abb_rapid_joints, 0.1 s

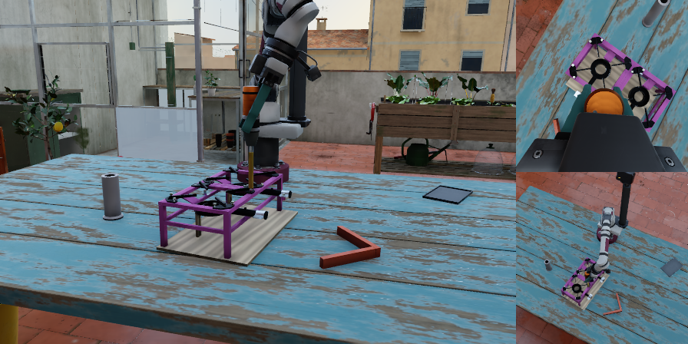R joints -22 41 62 -54 94 66, 503 91 246, 17 -40 -90, -92 -40 0, 35. Camera 1343 339 364, -94 -25 -24, -26 97 1
MoveAbsJ [-22.1,41.1,61.6,-54.4,93.7,66.1], vmax, fine, tool0;
g_MoveTo 34.5;

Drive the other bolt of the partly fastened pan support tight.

MoveAbsJ [-22.0,41.7,59.2,-55.5,96.7,65.4], vmax, fine, tool0;
g_MoveTo 0.1;
